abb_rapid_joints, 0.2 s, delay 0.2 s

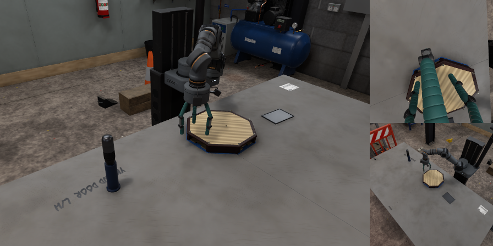R joints -11 66 43 64 -25 87 -9, 477 -344 84, 0 0 -100, -95 -32 0, 104. Torso joints 608. Base. Camera 1183 -1043 715, -63 58 -52, 66 75 4
MoveAbsJ [-10.6,65.6,42.6,64.1,-25.1,86.7,-9.1], vmax, fine, tool0;
g_MoveTo 104.1;
Set_torso [608.5];
Set_base [0.0,0.0,0.0];

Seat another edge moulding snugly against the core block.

MoveAbsJ [-31.9,86.4,34.0,80.5,-21.6,77.3,30.6], vmax, fine, tool0;
